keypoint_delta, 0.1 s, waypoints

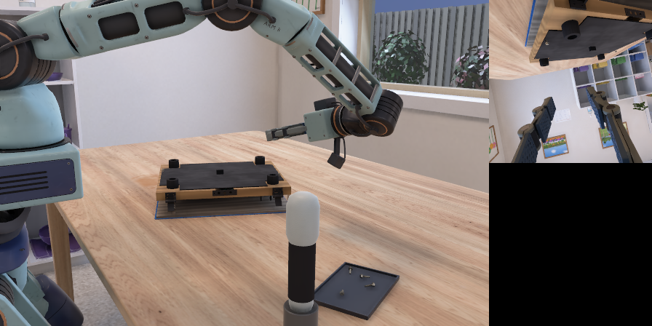R 91 194 1102, -57 26 78, -79 6 -61, 56. Base. Camera 375, 0 24 97, 100 1 0

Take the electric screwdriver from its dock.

R493429422499532488513546487 B500500500
